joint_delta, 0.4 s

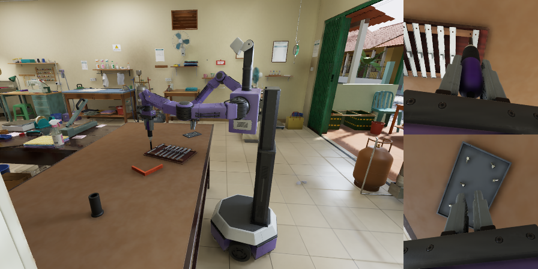R joints 128 27 9 93 6 -46 93, 524 -258 59, 0 34 -94, 100 -1 -1, 14. L joints 89 30 101 58 -54 -122 -35, 645 242 198, 1 -1 -100, 97 -23 1, 30. Torso joints 703. Base. Camera -65 1325 581, 29 -90 -33, -95 -30 0

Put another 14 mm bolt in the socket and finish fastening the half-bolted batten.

R500501500500500500500500 L500507499498500501491470 B500500500
